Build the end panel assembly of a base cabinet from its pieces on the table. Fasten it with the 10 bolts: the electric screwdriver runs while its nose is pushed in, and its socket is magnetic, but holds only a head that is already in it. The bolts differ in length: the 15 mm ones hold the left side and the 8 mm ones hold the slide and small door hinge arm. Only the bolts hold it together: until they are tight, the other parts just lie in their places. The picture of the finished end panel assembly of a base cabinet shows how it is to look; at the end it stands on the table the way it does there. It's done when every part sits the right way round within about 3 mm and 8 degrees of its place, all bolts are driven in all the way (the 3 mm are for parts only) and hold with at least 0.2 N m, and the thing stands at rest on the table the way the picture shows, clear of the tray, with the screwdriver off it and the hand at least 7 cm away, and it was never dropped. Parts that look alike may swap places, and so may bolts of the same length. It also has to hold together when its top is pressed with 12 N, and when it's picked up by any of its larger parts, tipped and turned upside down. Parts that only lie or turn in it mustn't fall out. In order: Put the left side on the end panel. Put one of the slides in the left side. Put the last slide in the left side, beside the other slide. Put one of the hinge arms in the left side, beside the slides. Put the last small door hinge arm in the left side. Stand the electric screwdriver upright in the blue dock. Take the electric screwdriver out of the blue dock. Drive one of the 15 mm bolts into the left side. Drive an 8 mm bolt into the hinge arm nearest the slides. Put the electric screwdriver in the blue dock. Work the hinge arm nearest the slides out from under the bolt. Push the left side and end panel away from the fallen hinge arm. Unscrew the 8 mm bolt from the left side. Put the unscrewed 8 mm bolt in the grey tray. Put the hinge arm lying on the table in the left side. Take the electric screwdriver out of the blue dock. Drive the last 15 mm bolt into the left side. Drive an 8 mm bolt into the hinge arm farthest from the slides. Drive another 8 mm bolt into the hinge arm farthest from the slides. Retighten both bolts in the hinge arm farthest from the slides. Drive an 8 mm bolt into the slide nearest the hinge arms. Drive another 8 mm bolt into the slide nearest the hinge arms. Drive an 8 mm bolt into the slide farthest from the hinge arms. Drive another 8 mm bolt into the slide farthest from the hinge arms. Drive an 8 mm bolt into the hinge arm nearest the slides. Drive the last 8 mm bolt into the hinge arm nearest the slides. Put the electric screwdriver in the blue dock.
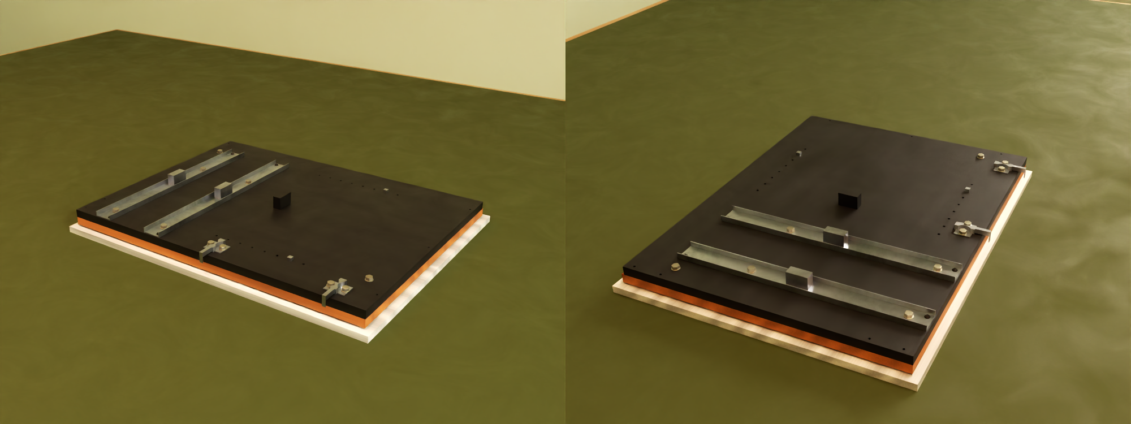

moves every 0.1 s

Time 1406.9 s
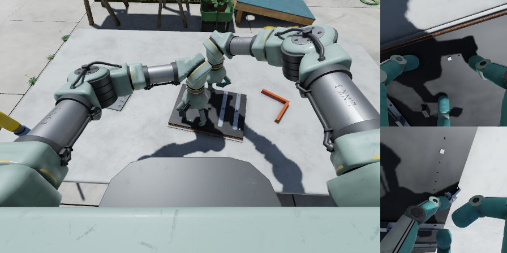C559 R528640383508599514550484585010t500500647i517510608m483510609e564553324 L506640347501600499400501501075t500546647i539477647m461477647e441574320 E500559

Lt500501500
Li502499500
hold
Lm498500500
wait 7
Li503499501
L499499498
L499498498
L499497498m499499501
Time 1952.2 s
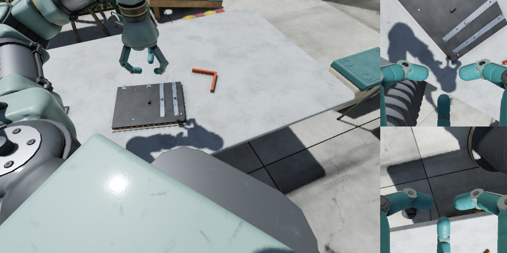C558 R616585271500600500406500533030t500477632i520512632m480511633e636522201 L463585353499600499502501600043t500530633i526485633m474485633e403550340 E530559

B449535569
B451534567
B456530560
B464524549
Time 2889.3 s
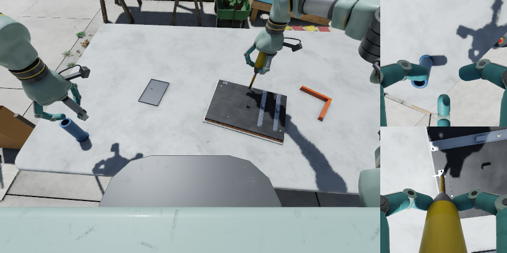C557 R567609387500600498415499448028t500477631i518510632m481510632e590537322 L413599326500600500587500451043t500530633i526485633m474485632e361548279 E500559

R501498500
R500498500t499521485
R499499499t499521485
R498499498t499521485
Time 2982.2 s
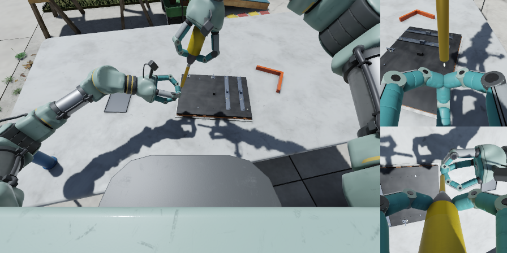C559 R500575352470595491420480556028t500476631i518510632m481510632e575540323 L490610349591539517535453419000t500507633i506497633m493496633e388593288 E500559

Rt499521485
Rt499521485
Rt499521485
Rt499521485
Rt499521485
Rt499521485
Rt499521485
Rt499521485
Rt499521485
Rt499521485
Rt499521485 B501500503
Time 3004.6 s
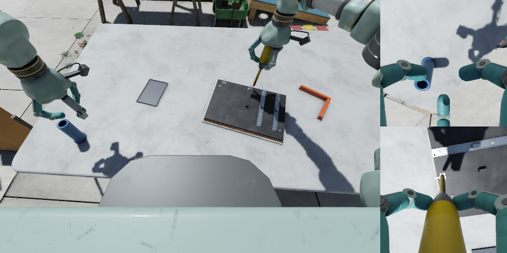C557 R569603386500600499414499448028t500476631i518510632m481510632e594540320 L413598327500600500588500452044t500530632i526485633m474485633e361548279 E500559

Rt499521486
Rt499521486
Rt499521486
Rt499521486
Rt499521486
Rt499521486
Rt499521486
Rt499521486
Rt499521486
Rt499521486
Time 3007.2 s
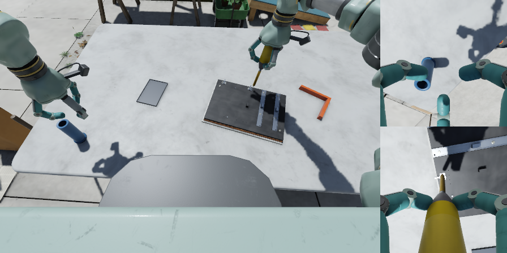C557 R569603386500600499414499448028t500476631i518510632m481510632e594540320 L413598327500600500588500452044t500530632i526485633m474485633e361548279 E500559

Rt499521486
Rt499521486
Rt499521486
Rt499521486
Rt499521486
Rt499521486
Rt499521486
Rt499521486
Rt499521486
Rt499521486
Rt499521486
Rt499521486
Rt499521486
Rt499521486
Rt499521486
Rt499521486
Rt499521486
Rt499521486
Rt499521486
Rt499521486
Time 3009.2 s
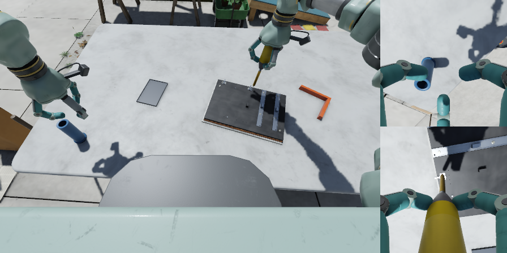C557 R569603386500600499414499448028t500476631i518510632m481510632e594540320 L413598327500600500588500452044t500530632i526485633m474485633e361548279 E500559

Rt499521486
Rt499521486
Rt499521486
Rt499521486
Rt499521486
Rt499521486
Rt499521486
Rt499521486
Rt499521486
Rt499521486
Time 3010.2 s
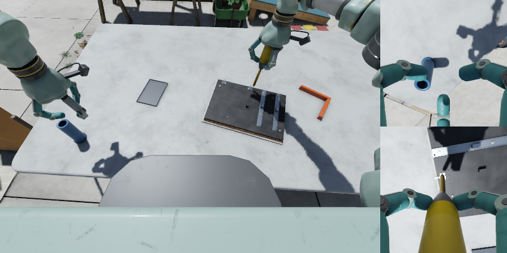C557 R569603386500600499414499448028t500476631i518510632m481510632e594540320 L413598327500600500588500452044t500530632i526485633m474485633e361548279 E500559

Rt499521486i479488484
Rt499521486
Rt499521486
hold
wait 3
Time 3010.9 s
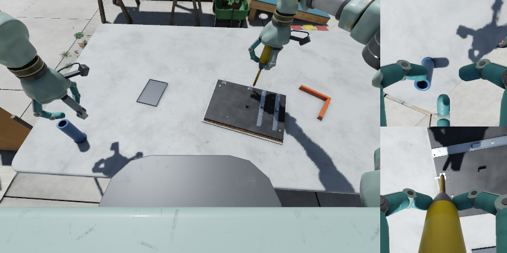C557 R569603386500600499414499448028t500476631i519510632m481510632e594540320 L413598327500600500588500452044t500530632i526485633m474485633e361548279 E500559

hold
hold
hold
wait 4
Rt499521487
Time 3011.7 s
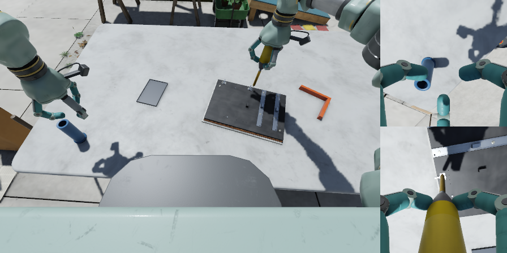C557 R569603386500600499414499448028t500476631i519510632m481510632e594540320 L413598327500600500588500452044t500530632i526485633m474485633e361548279 E500559

Rt499521487
Rt499521486
Rt499521486m526482474
Rt499521486
Rt499521486
Rt499521486
Rt499521486
Rt499521486
Rt499521486
Rt499521486
Rt499521486
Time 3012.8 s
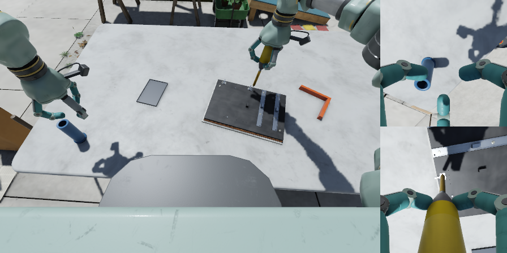C557 R569603386500600499414499448028t500476631i519509632m481510632e594540320 L413598327500600500588500452044t500530632i526485633m474485633e361548279 E500559

Rt499521486
Rt499521486
Rt499521486
Rt499521486
Rt499521486
Rt499521486
Rt499521486
Rt499521486
Rt499521486i479489484
Rt499521486m525482475
Rt499521486
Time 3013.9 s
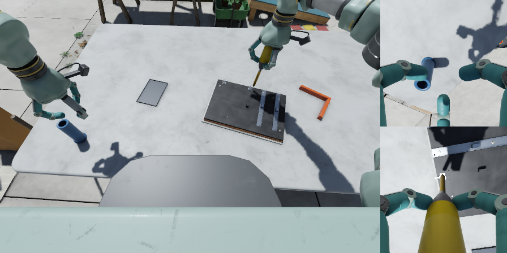C557 R569603386500600499414499448028t500476631i519510632m481510632e594540320 L413598327500600500588500452044t500530632i526485633m474485633e361548279 E500559

Rt499521486
Rt499521486
Rt499521486
Rt499521486
Rt499521486
Rt499521486
Rt499521486
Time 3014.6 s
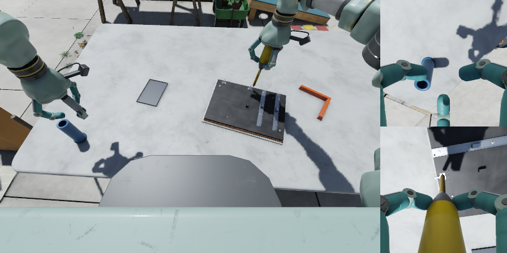C557 R569603386500600499414499448028t500476631i518510632m481510632e594540320 L413598327500600500588500452044t500530632i526485633m474485633e361548279 E500559

Rt499521486
Rt499521486
Rt499521486
Rt499521486
Rt499521486
Rt499521486
Rt499521486
Rt499521486
Rt499521486
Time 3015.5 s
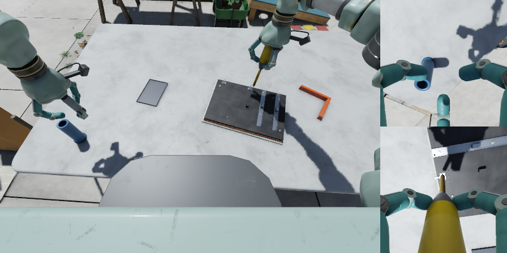C557 R569603386500600499414499448028t500476631i518510632m481510632e594540320 L413598327500600500588500452044t500530632i526485633m474485633e361548279 E500559

Rt499521486
Rt499521486
Rt499521486
Rt499521486
Rt499521486
Rt499521486
Rt499521486
Rt499521486
Rt499521486
Rt499521486
Rt499521486
Rt499521486
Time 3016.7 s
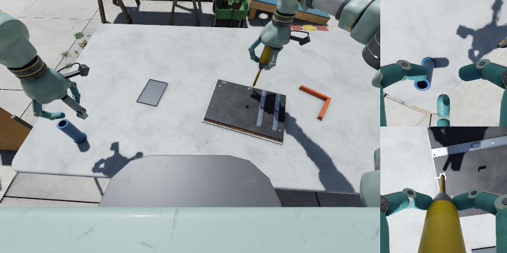C557 R569603386500600499414499448028t500476631i518510632m481510632e594540320 L413598327500600500588500452044t500530632i526485633m474485633e361548279 E500559

Rt499521486
Rt499521486
Rt499521486
Rt499521486
Rt499521486
Rt499521486
Rt499521486
Rt499521486
Rt499521486
Rt499521486
Rt499521486
Rt499521486
Rt499521486
Rt499521486
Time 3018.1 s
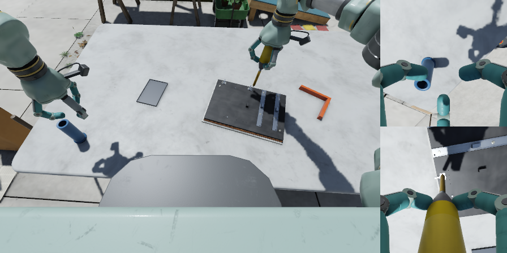C557 R569603386500600499414499448028t500476631i518510632m481510632e594540320 L413598327500600500588500452044t500530632i526485633m474485633e361548279 E500559

Rt499521486
Rt499521486
Rt499521486
Rt499521486
Rt499521486
Rt499521486
Rt499521486
Rt499521486
Rt499521486
Rt499521486
Rt499521486
Rt499521486
Rt499521486
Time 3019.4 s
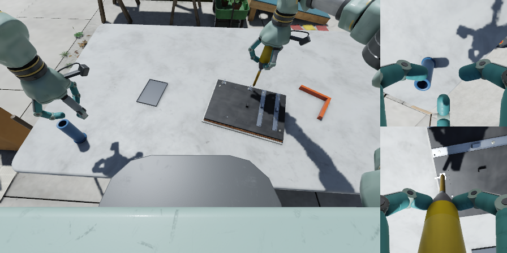C557 R569603386500600499414499448028t500476631i518510632m481510632e594540320 L413598327500600500588500452044t500530632i526485633m474485633e361548279 E500559

Rt499521486
Rt499521486
Rt499521486
Rt499521486
Rt499521486
Rt499521486
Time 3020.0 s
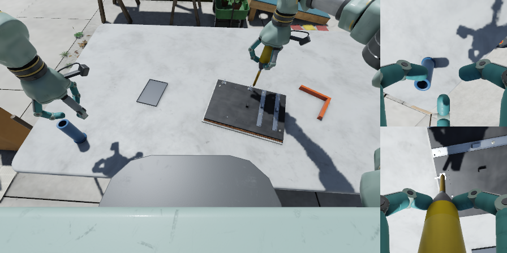C557 R569603386500600499414499448028t500476631i518510632m481510632e594540320 L413598327500600500588500452044t500530632i526485633m474485633e361548279 E500559

Rt499521486
R500498499t499521486
R500500499t499521486
R500502499t499521486
R500505498t499521486
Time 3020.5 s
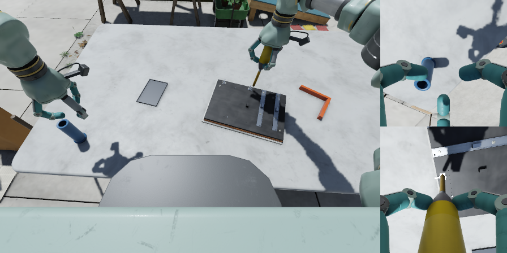C557 R569603386500600498414499448028t500476631i518510632m481510632e594540320 L413598327500600500588500452044t500530632i526485633m474485633e361548279 E500559

R500506498t499521486
R500506498t499521486
R500506499t499521486
R500505499t499521486
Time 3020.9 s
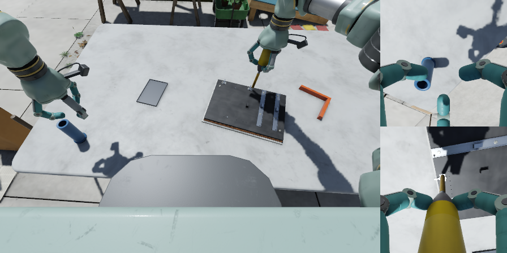C557 R569606386500600499414499448028t500476631i518510632m481510632e594542320 L413598327500600500588500452044t500530632i526485633m474485633e361548279 E500559

R500504499t499521486
R500503499t499521486
R500502499t499521486
R500501499t499521486
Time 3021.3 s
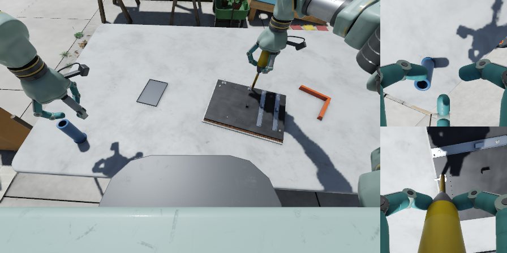C557 R569607386500600499414499448028t500476631i518510632m481510632e594543320 L413598327500600500588500452044t500530632i526485633m474485633e361548279 E500559

R500497498t499521486
R501497498t499521486
Rt499521486
Rt499521486
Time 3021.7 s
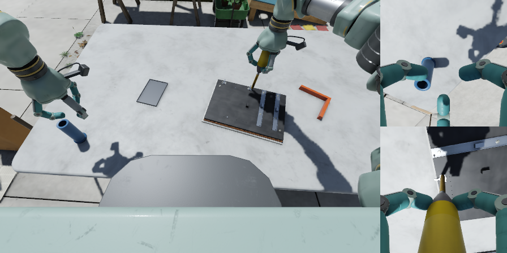C557 R569607386500600498414499448028t500476631i518510632m481510632e594543320 L413598327500600500588500452044t500530632i526485633m474485633e362548279 E500559

Rt499521486
Rt499521486
Rt499521486
Rt499521486
R500498499t499521486
R499498499t499521486
Rt499521486
R499499499t499521486
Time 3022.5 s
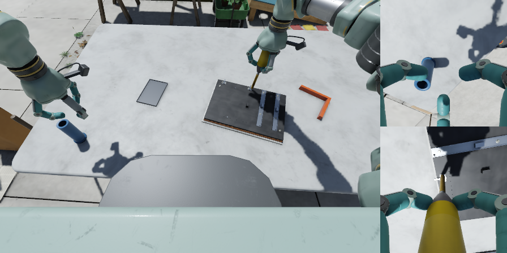C557 R569607386500600499414499448028t500476631i518510632m481510632e594543320 L413598327500600500588500452044t500530632i526485633m474485633e361548279 E500559

Rt499521486
R500499499t499521486
Rt499521486
Rt499521486
R501499498t499521486
Rt499521486
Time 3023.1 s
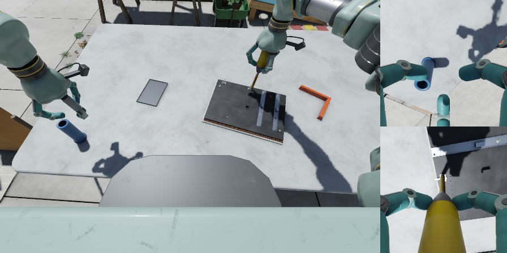C557 R569607386500600499414499448028t500476631i518510632m481510632e593543320 L413598327500600500588500452044t500530632i526485633m474485633e361548279 E500559

R501499498t499521486
R500499499t499521486
R500499499t499521486
Rt499521486
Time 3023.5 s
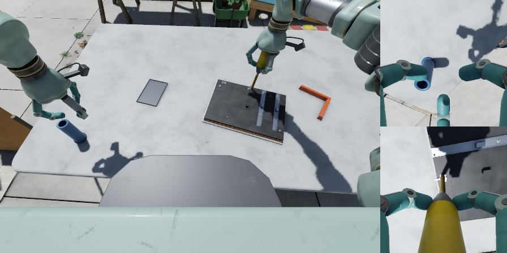C557 R569608386500600499414499448028t500476631i518510632m481510632e593543321 L413598327500600500588500452044t500530632i526485633m474485633e361548279 E500559

Rt499521486
Rt499521486
R501498498t499521486
Rt499521486
Rt499521486
Rt499521486
Rt499521486
Rt499521486
Rt499521486
Rt499521486
R500498498t499521486
R500497498t499521486
Rt499521486
Rt499521486
Rt499521486
Rt499521486
Rt499521486
Rt499521486
Rt499521486
Rt499521486
Rt499521486
Rt499521486
Rt499521486
Rt499521486
Rt499521486
Rt499521486
Rt499521486
Rt499521486
Rt499521486
Rt499521486
Rt499521486
Rt499521486
Rt499521486
Rt499521486
Rt499521486
Rt499521486
R500499498t499521486
R500502498t499521486
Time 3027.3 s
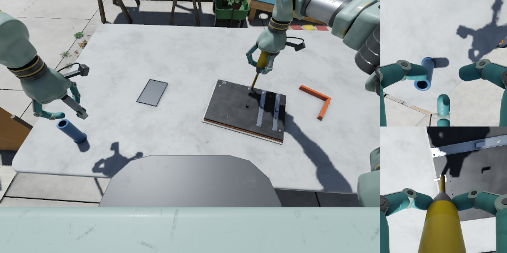C557 R569608386500600499414499448028t500476631i518510632m481510632e593543320 L413598327500600500588500452044t500530632i526485633m474485633e361548279 E500559

R500504498t499521486
R501506498t499521486
R501508498t499521486
Rt499521486
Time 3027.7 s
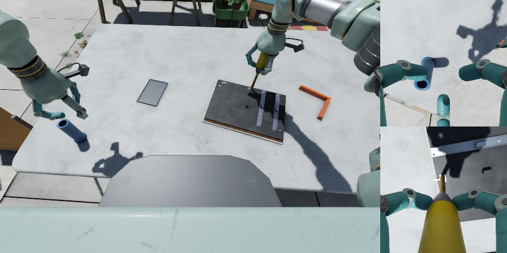C557 R568609386500600499414499448028t500476631i518510631m481510632e594544321 L413598327500600500588500452044t500530632i526485633m474485633e362548280 E500559

Rt499520487m525483476
Rt499520487
Rt499521487
R501505498
